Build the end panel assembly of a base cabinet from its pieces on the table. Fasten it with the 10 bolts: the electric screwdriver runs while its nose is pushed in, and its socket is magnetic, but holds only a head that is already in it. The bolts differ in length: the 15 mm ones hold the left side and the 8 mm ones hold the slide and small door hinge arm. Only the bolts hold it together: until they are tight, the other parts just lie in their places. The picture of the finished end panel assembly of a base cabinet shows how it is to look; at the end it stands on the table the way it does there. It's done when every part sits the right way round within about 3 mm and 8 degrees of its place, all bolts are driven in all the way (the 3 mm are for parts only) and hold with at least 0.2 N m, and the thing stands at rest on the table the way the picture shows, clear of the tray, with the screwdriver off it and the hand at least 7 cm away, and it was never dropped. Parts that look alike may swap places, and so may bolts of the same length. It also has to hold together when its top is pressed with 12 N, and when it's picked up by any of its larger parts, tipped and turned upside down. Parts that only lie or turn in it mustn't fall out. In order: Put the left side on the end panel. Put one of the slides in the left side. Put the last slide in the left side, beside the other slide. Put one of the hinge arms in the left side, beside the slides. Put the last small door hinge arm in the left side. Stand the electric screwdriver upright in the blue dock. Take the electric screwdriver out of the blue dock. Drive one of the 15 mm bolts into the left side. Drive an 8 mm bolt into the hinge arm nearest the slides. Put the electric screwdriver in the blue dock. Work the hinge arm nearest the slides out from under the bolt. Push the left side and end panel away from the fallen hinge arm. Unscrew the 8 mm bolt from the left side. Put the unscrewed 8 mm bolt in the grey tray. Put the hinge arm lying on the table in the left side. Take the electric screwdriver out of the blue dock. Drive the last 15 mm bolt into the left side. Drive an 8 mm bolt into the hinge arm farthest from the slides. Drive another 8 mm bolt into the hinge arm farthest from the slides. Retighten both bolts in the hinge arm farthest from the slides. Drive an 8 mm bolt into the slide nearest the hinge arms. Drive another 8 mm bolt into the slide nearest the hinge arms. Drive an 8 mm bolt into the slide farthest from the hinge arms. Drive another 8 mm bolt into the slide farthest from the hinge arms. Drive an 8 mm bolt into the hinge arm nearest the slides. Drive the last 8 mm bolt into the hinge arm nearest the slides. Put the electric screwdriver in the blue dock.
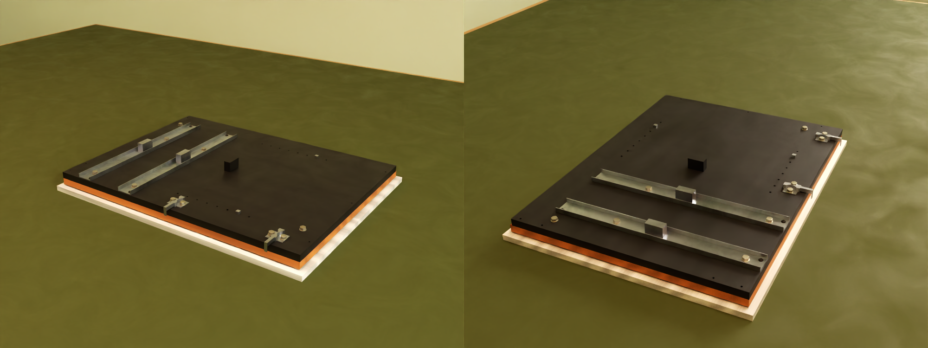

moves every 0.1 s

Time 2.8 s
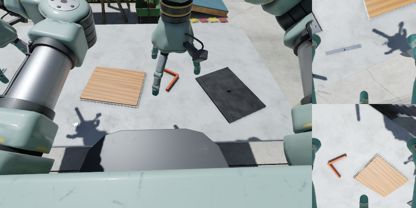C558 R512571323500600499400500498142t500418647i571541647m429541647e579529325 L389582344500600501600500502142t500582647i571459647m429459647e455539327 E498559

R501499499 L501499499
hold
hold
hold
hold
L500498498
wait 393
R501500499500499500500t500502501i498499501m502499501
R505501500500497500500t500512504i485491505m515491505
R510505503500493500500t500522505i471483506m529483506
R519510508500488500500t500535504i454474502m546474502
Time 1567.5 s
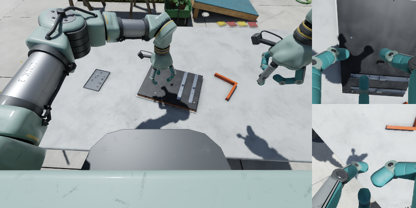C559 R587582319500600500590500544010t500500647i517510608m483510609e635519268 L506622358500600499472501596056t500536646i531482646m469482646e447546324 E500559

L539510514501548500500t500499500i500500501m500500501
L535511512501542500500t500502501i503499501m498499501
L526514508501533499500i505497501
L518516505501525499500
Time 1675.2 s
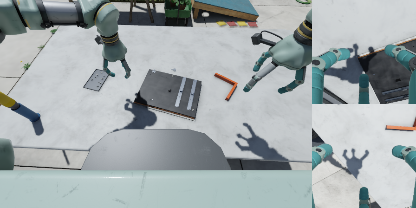C559 R587582319500600500590500544101t500437647i549528647m451528647e636519268 L459608355499600500512500599052t500543649i525485647m475485647e407532314 E500559

Rt500508500i490494500m510494500 L438481480500475500500t500476491i477513487m522513487
Rt500509499i490494499m510494498 L435479478500474500500i489506492m511506492
Rt500509500i490494495m510494494 L434478477500474500500t500513501i520488502m480488502
Rt500509500i489494491m510494490 L434479476499474500500t500510498i520488498m480488498
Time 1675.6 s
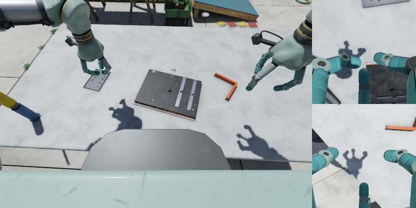C559 R587582319500600500590500544079t500446646i539522645m462522645e636519268 L443603350499600500489500599020t500526642i512493638m488493638e392529303 E500559

Rt500509500i488494487m511494488 L435479476499474500500t500504491i515492494m486492494
Rt500511495i491495490m505497493 L435479476499473500500t500499493i511494501m489494501
Rt500512491i497498494m504498495 L435478476500473500500t500502497i506497501m495497501
Rt500512489i498499498m502499498 L435479477500473500500
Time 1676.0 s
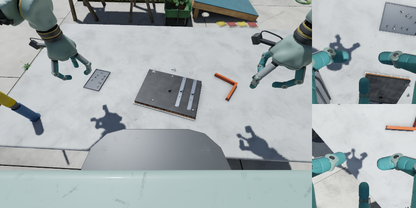C559 R587582319500600500590500544052t500461641i527515633m472516634e636519268 L421596342500600500458500591055t500535637i531482638m469482639e378528290 E500559

Rt500512491i497498498 L434479478500473500500t500500498i497502494m503502494
Rt500513497i488493494m511494494 L434479478500473500500t500495495
Rt500516497i479488487m521488486 L435479478500474500500i496502496m503502496
Rt500519491i475486481m527485479 L436479478499474500500t500498499i498501500m502501500
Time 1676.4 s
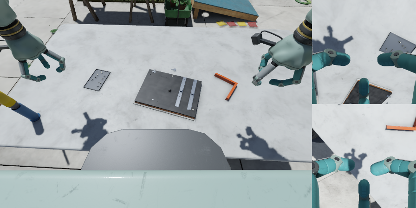C559 R587582319500600500590500544028t500475635i517510628m481511628e636519268 L403591337500600500437500578047t500531633i528484633m473484633e368529275 E500559

Rt500512491i485492490m516490489 L437481478499473500500t500493497i489506496m511506496
Rt500488502i517510511m484509511 L436483478499473501500t500484493i479512488m521512488
Rt500483505i518513512 L435487477500473501500t500480487i475514480m525514480
Ri518512510 L434490476500473501500t500505502i507496503m493496503
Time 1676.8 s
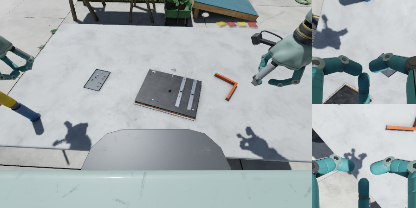C559 R587582320500600500590500544033t500473633i520512630m480511631e636519268 L382585330500600500416501555005t500514624i507496620m493496621e362531263 E500559

Ri509505504 L435495476500473500500m484491509
L439501478500474500500
L445510480499477500500
L453519484499480501500
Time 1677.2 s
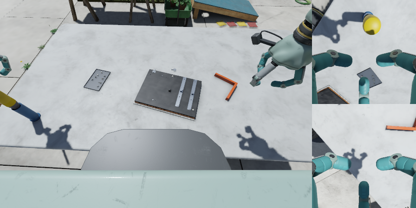C559 R587582320500600500590500544043t500470633i526515633m475514633e636519268 L365586324501600500406501533041t500529633i525486632m475486632e359535254 E500559

L462528486499484501500
L472536490500489501500
L481539492500493501500
L490539495
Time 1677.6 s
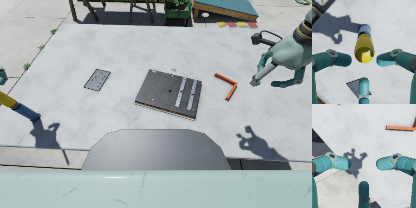C559 R587582320500600500590500544043t500470633i526515633m475514633e636519268 L355597321501600499402501519043t500530633i526485633m474485633e358540251 E500559

L496534496
L500526498
L501517498
hold
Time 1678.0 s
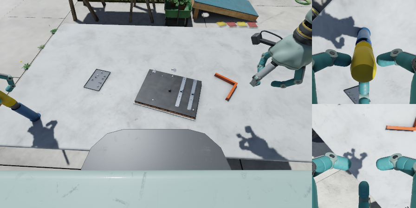C559 R587582320500600500590500544043t500470633i526515633m475514633e636519268 L354605320500600499402500518043t500530633i526485633m474485633e358542250 E500559

hold
hold
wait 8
L501494499
L501489499
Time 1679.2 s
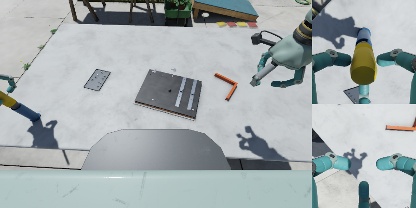C559 R587582320500600500590500544043t500470633i526515633m475514633e636519268 L354606320500600499402500518043t500530633i526485633m474485633e358542250 E500559

L501477499e501492501
L501465499
L501454499
L500449499
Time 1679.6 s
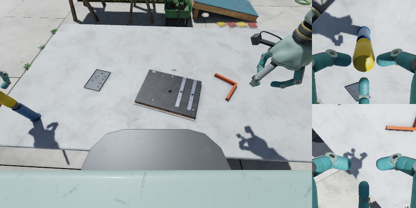C559 R587582320500600500590500544043t500470633i526515633m475514633e636520268 L354598320500600499402500518043t500530633i526485633m474485633e358541250 E500559

L501454499
L501463499
L501476499
hold
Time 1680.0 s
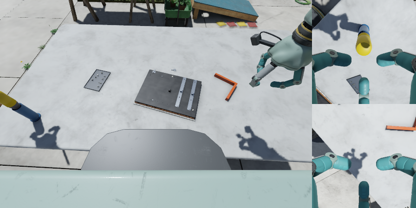C559 R587583320500600500590500544043t500470633i526515633m475514633e636520268 L354587320500600499402500518043t500530633i526485633m474485633e358538251 E500559

hold
hold
hold
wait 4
B499499496
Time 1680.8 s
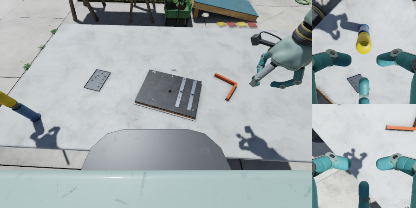C559 R587583320500600500590500544043t500470633i526515633m475514633e636520268 L354585320500600499402500518043t500530633i526485633m474485633e358537251 E500559

B495498484
B490496466
B485495450
B481493438
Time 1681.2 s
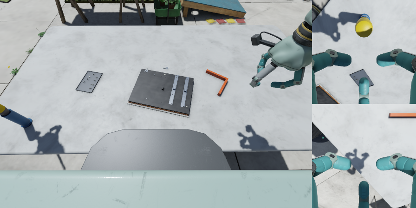C558 R586584324500600500590500544043t500470633i526515633m475514633e637521268 L353587325501600499402501518043t500530633i526485633m474485633e358539257 E500559

B479492432
B479492431
B480493436
L499500500 B483494446
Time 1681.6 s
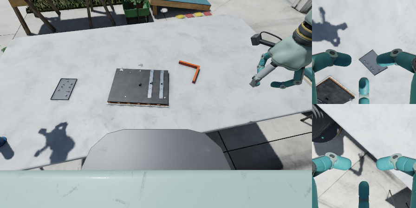C558 R585585322499600500590500544043t500470633i526515633m475514633e635522268 L352588322500600499402500518043t500530633i526485633m474485633e357540255 E500559

B488496461
B494498478
B498499488
B500498482
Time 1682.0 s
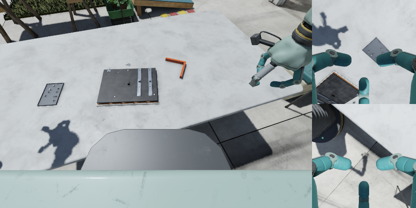C559 R587585324500600500590500544043t500470633i526515633m475514633e635522274 L353588325500600499402500518043t500530633i526485633m474485633e357540257 E500559

B499497466
B499495449
B498494437
B498493431
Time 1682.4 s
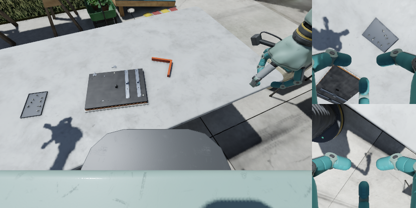C559 R590585324500600500590500544043t500470633i526515633m475514633e641522269 L357588325501600499402501518043t500530633i526485633m474485633e362539259 E500559

B498493431
B499494436
B499495447
B499497462
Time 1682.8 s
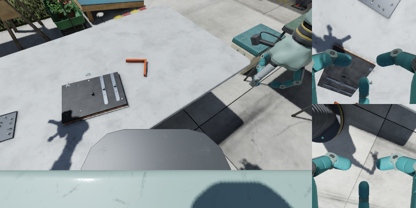C558 R586586324499600500590500544043t500470633i526515633m475514633e636522270 L353588325500600499402500519043t500530633i526485633m474485633e358540258 E500559

B500498480
B500499488
B501499481
B503500463
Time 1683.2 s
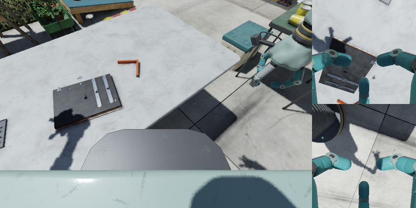C559 R586586320500600500591500542043t500470633i526515633m475514633e634523269 L352589325500600499402500520043t500530633i526485633m474485633e356541256 E500559

B504499447
B505498437
B505498432
B506498432
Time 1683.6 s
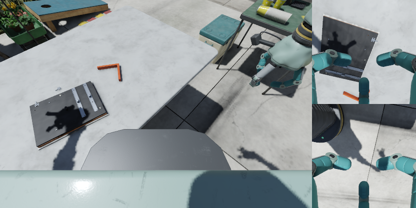C559 R591582320500600500591500542043t500470633i526515633m475514633e638519268 L357584326500600499402500520043t500530633i526485633m474485633e360536257 E500559

B505498437
B504498448
B502499463
B501500482
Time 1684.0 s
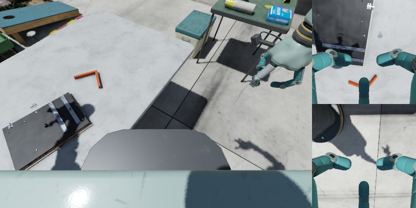C558 R589585321500600500591500542043t500470633i526515633m475514633e637522268 L356588326500600499402500520043t500530633i526485633m474485633e359540256 E500559

hold
hold
hold
hold
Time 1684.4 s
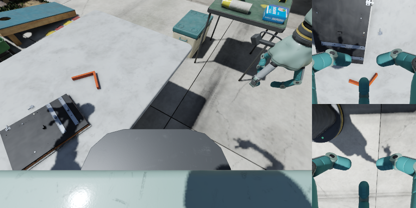C558 R588585321500600500590500543043t500470633i526515633m475514633e637522270 L355588325500600499402500519043t500530633i526485633m474485633e359540255 E500559

hold
hold
hold
hold
hold
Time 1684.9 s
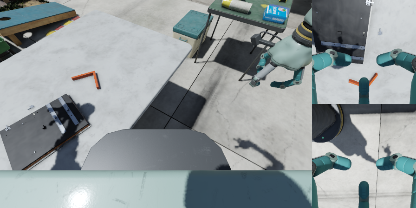C558 R588585321500600500590500543043t500470633i526515633m475514633e637522270 L355588325500600499402500519043t500530633i526485633m474485633e358540255 E500559

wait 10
E506500
E527500
E558500
E588500
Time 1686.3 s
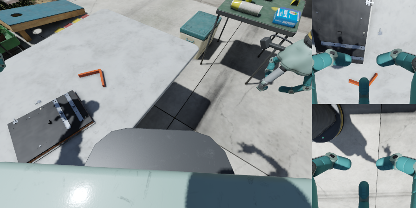C558 R593585317500600500592500538043t500470633i526515633m475514633e638522263 L360588332500600499403500524043t500530633i526485633m474485633e360540262 E505559

E602500
E594500
E566500
hold
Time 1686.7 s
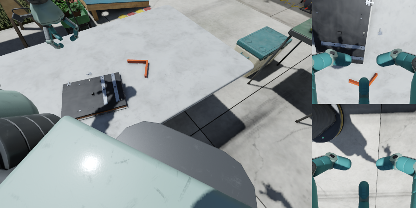C559 R615584276500600500600500500043t500470633i526515633m475514633e637521209 L405587378500600499419500559043t500530633i526485633m474485633e379539314 E525559

hold
hold
hold
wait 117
L500501498
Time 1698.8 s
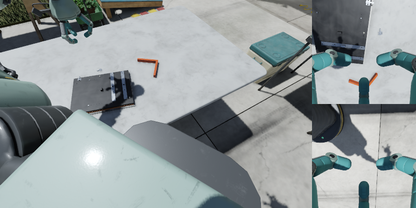C558 R619585269500600500600500493043t500470633i526515633m475514633e636522200 L418587387500600499424500565043t500530633i526485633m474485633e387539325 E530559

L501506498
L501515498
L501525498
L501538498
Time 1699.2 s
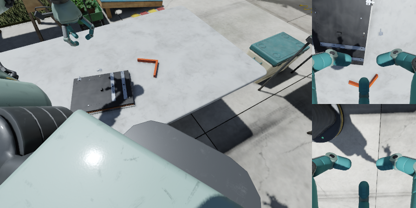C558 R619585269500600500600500493043t500470633i526515633m475514633e636522200 L418591387500600499424500565043t500530633i526485633m474485633e386541325 E530559

L500551498
L501561498
L501566499
L502567499
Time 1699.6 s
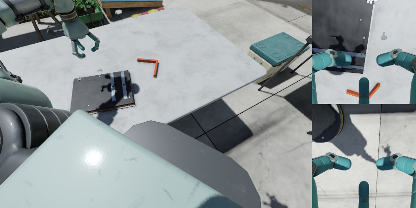C558 R619585269500600500600500493043t500470633i526515633m475514633e636522200 L418608387499600499424500565043t500530633i526485633m474485633e386545325 E530559

L502564498
L502559497
L502552498
L502544498
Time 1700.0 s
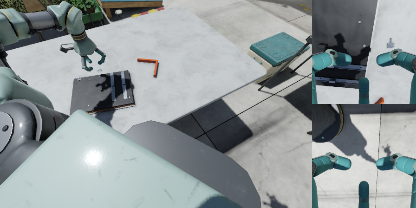C558 R619585269500600500600500493043t500470633i526515633m475514633e636522200 L419627386499600499424500565043t500530633i526485633m474485633e388548327 E530559

L501535499e510505510
L500526498
L500518498
L500511498
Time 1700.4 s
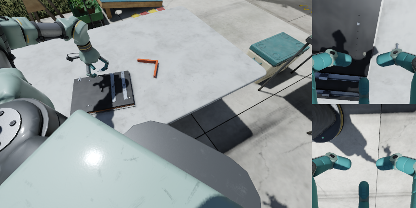C558 R619585269500600500600500493043t500470633i526515633m475514633e636522200 L419638386500600499424500565043t500530633i526485633m474485633e390550329 E530559

hold
hold
hold
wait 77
L500499499t500498500i496502500m504502500
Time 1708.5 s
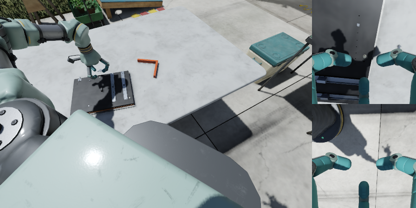C558 R619586269500600500600500493043t500470633i526515633m475514633e636522200 L419640386500600499424500565043t500530633i526485633m474485633e391551329 E530559

L500500499
L500501499t500494500i496503500m504503500
L500503499i496503500m504503500
L500505499t500489500i496503500m504503500
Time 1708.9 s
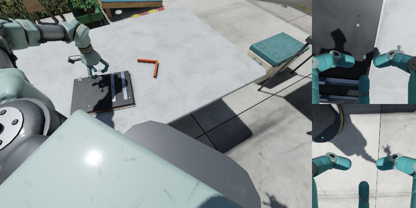C558 R619586269500600500600500493043t500470633i526515633m475514633e636522200 L419641386500600499424500565032t500524633i521488633m479488633e391551330 E530559

L500506499i495502500m505502500
L500507499t500498500i495502500m505502500
L499507499t500498500i495502500m505502500
L499507499t500501499i497502498m503502498
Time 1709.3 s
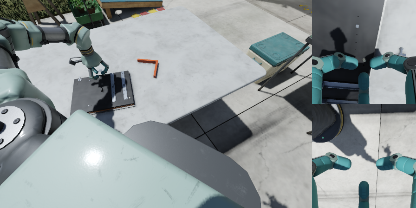C558 R619586269500600500600500493043t500470633i526515633m475514633e636522200 L419643386500600499424500565020t500518633i516491633m484491633e391552330 E530559

L499507499t500492495i489507492m511507492
L500506500t500485490i481511484m519511484
L501505500t500484489i480511483m520511483
Lt500490495i488507492m512507492
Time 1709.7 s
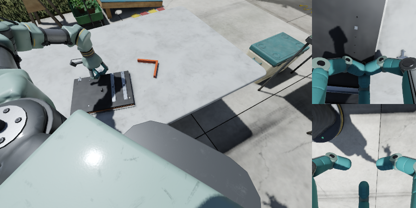C558 R619586269500600500600500493043t500470633i526515633m475514633e636522200 L419645387500600499424500565000t500509626i506497626m494497625e392552331 E530559

L501501499t500507506i507495507m493495507
hold
hold
hold
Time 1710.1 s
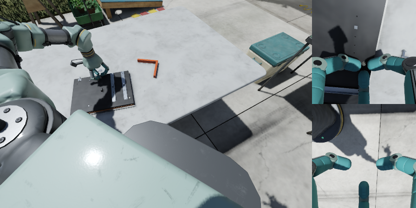C558 R619586269500600500600500493043t500470633i526515633m475514633e636522200 L419646387500600499424500565013t500515632i512492632m488493632e392553331 E530559

Lt500501501i502499501m498499501
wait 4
L500499498
L500501498
L499502498
L499502498
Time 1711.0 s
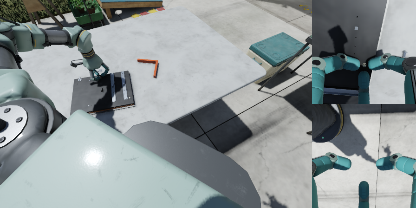C558 R619586269500600500600500493043t500470633i526515633m475514633e636522200 L419647386500600499424500565015t500516633i514492633m486492632e392553331 E530559

L499502498
L500501498
L500501499
hold
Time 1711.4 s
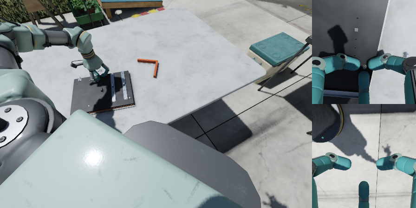C558 R619586269500600500600500493043t500470633i526515633m475514633e636522200 L419647386500600499424500565015t500516633i514492633m486492632e393553331 E530559

L500500499
L500498499
hold
hold
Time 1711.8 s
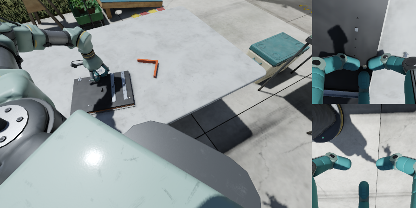C558 R619586269500600500600500493043t500470633i526515633m475514633e636522201 L419647386500600499424500565015t500516633i514492633m486492632e393553331 E530559

hold
hold
hold
hold
